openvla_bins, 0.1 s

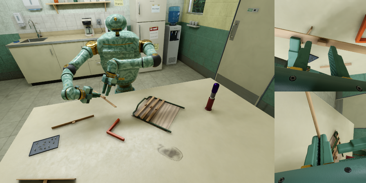R -285 28 971, 64 6 77, 33 -92 -20, 3. L -228 11 940, -32 93 19, 70 37 -61, 34. Base. Camera 692, -3 -83 -55

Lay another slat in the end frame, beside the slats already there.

128 128 128 128 128 128 9 127 134 129 128 128 129 79 128 128 128
